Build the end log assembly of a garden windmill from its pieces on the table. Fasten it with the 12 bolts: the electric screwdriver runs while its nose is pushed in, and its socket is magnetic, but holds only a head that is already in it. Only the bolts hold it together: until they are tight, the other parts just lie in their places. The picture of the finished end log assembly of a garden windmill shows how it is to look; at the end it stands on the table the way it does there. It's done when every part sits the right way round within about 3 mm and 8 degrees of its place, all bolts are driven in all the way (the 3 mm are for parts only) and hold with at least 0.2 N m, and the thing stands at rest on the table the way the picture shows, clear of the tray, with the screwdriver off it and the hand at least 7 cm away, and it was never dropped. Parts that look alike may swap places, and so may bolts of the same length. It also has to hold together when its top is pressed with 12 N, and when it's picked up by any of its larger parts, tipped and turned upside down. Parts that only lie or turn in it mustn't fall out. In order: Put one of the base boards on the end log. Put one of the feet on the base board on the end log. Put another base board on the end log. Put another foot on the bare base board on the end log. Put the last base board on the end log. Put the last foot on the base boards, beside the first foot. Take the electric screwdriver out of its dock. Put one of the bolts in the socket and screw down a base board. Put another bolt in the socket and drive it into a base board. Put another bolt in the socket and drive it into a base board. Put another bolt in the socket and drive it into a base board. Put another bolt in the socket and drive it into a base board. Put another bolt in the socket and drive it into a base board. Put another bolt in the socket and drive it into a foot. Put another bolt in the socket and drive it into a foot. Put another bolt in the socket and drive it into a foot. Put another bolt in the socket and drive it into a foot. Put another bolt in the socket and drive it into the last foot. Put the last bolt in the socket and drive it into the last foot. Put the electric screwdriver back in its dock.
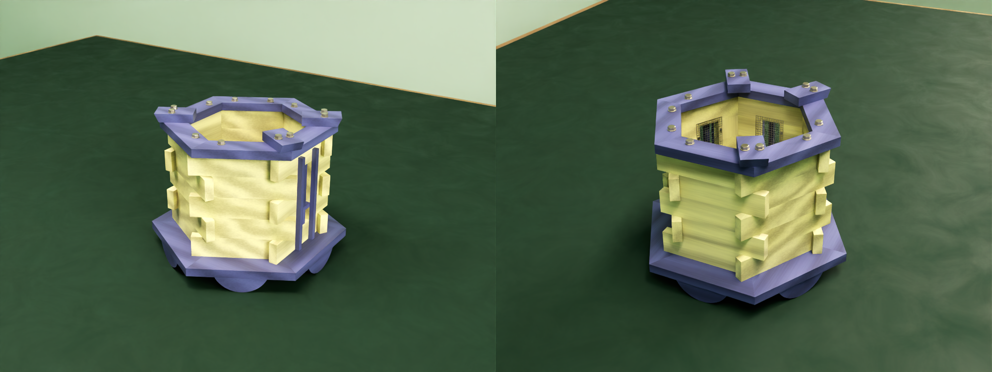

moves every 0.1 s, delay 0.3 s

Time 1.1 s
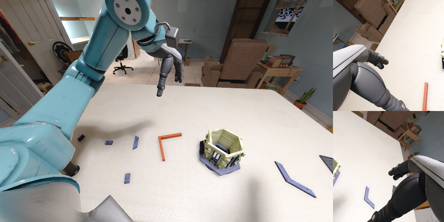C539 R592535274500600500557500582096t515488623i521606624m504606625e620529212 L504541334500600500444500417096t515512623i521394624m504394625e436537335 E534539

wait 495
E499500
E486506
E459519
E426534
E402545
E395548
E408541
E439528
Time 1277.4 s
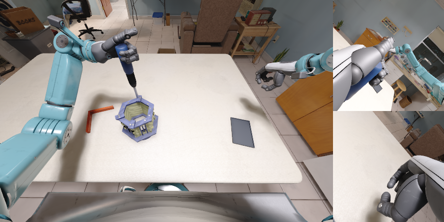C555 R603584342500600500484500599004t518533606i518561607m507544574e633550252 L476545323564505423423498436000t567406580i521457579m505458578e415582285 E500555

L500506502
L500503501
L504502495500500501500
L509503486505500504500
L513507478510500506500
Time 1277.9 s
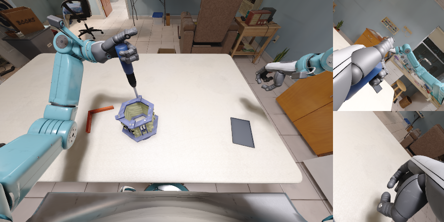C555 R603584342500600500484500599004t518533606i518561607m507544574e633550252 L476544323563505423423497436000t567406580i521457579m505458578e415582285 E500555

L516511473513500507500
L516515472515500508500
L516517473515500509500
L512514480511500507500
L505507491505500503500
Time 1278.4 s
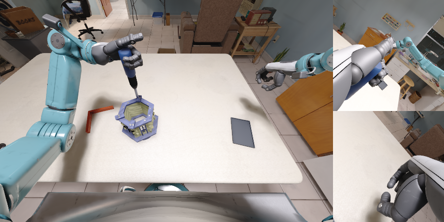C555 R603584342500600500484500599004t518533606i518561607m507544574e633550252 L482547313562524426423500436000t567406580i521457579m505458578e413584281 E500555

L501500498
L499493500
L497485503495500497500
L495479507490500494500
L494477511486500492500
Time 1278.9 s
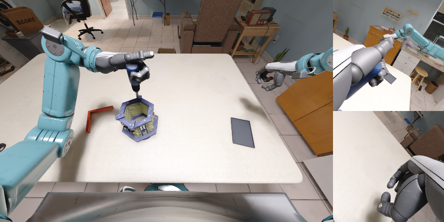C555 R603584342500600500484500599004t518533606i518561607m507544574e633550252 L485552306560539430423503436000t566406580i521457579m505458578e411585280 E500555

L493477512484500491500
L494478511485500491500
L494480510487500492500
L496486507491500495500
L498493503
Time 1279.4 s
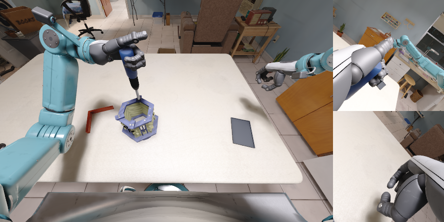C555 R603584342500600500484500599004t518533606i518561607m507544574e633550252 L483540310563514424423498436000t566405580i521457579m505458578e414583283 E500555

L500498500
hold
hold
hold
hold
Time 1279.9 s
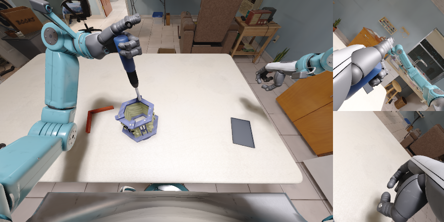C555 R603584342500600500484500599004t518533606i518561607m507544574e633550252 L481535313564502423423496436000t566405580i521457579m505458578e415583284 E500555

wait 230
L500498500
L500493500
L499487499
L495482500500499500500
L488479500500497500500
L476480501501494501500
L465483501501491501500
